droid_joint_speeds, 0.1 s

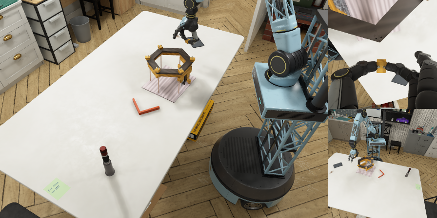R joints 54 29 20 110 -16 40 20, 555 -389 217, 4 -4 -100, 72 -70 6, 16, tips 0 -24 158, 30 95 176, 0 16 160, -30 95 176. Torso joints 504. Base. Camera 569 1095 1154, 6 -68 -73, -100 -10 0

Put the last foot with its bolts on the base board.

[-0.07, -0.03, 0.22, -0.02, -0.06, 0.08, -0.45, 0.99, 0.000, 0.000, 0.000, 0.000, 0.000, 0.000, 0.000, 0.000, 0.000, 0.000, 0.000, 0.000, 0.000, 0.000, 0.000, 0.00]
